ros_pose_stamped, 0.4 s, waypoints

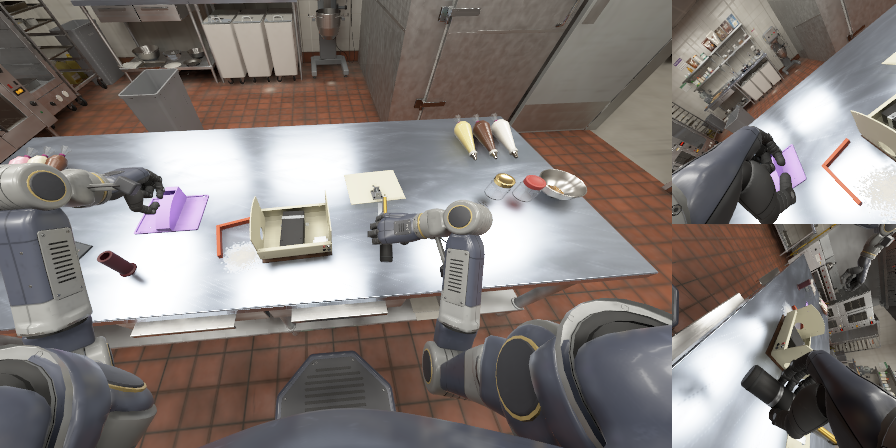R 435 -170 139, 43 -4 -90, 8 100 0, 29, tips 15 23 124, 21 68 125, 4 68 125, -13 66 122, -27 64 109. L 504 397 263, 14 0 -99, -99 0 -14, 3, tips 18 -34 106, 18 -60 108, 6 -44 74, -10 -40 66, -21 -39 60. Base. Camera 107 -5 673, 59 -4 -80, -7 -100 0
right_pose: {position: {x: 0.4347, y: -0.1702, z: 0.1389}, orientation: {x: 0.040, y: 0.975, z: -0.010, w: 0.218}}
right_gripper: {position: 0.0295}
right_thumb: {thumb_x: 0.0154, thumb_y: 0.0234, thumb_z: 0.1244}
right_index: {index_x: 0.0214, index_y: 0.0677, index_z: 0.1254}
right_middle: {middle_x: 0.0042, middle_y: 0.0680, middle_z: 0.1248}
right_ring: {ring_x: -0.0129, ring_y: 0.0661, ring_z: 0.1221}
right_little: {little_x: -0.0272, little_y: 0.0640, little_z: 0.1095}
left_pose: {position: {x: 0.5043, y: 0.3971, z: 0.2627}, orientation: {x: -0.705, y: 0.706, z: -0.049, w: 0.050}}
left_gripper: {position: 0.0034}
left_thumb: {thumb_x: 0.0176, thumb_y: -0.0336, thumb_z: 0.1061}
left_index: {index_x: 0.0184, index_y: -0.0600, index_z: 0.1077}
left_middle: {middle_x: 0.0064, middle_y: -0.0441, middle_z: 0.0737}
left_ring: {ring_x: -0.0101, ring_y: -0.0398, ring_z: 0.0660}
left_little: {little_x: -0.0214, little_y: -0.0391, little_z: 0.0596}
base: {forward: 0.0000, left: 0.0000, turn_left: 0.000}

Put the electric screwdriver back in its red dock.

right_pose: {position: {x: 0.4420, y: -0.1875, z: 0.1067}, orientation: {x: 0.081, y: 0.975, z: -0.019, w: 0.208}}
right_gripper: {position: 0.0148}
right_thumb: {thumb_x: 0.0162, thumb_y: 0.0545, thumb_z: 0.1134}
right_index: {index_x: 0.0212, index_y: 0.0509, index_z: 0.1204}
right_middle: {middle_x: 0.0048, middle_y: 0.0583, middle_z: 0.1210}
right_ring: {ring_x: -0.0122, ring_y: 0.0629, ring_z: 0.1212}
right_little: {little_x: -0.0271, little_y: 0.0640, little_z: 0.1095}
left_gripper: {position: 0.0032}
left_index: {index_x: 0.0181, index_y: -0.0593, index_z: 0.1076}
left_middle: {middle_x: 0.0063, middle_y: -0.0442, middle_z: 0.0731}
left_ring: {ring_x: -0.0101, ring_y: -0.0405, ring_z: 0.0652}
left_little: {little_x: -0.0212, little_y: -0.0391, little_z: 0.0593}
base: {forward: 0.0000, left: -0.0001, turn_left: 0.000}
